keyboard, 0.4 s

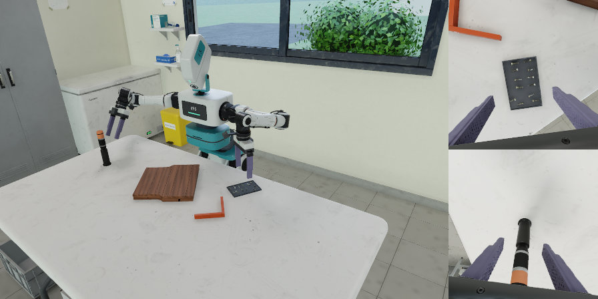R -690 716 1726, -32 85 -42, 79 0 -62, 76. L 61 764 1344, 0 100 0, -37 0 93, 116. Base. Camera 875, -2 44 90, 100 4 0

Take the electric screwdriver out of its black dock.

R> a4 f1 s5
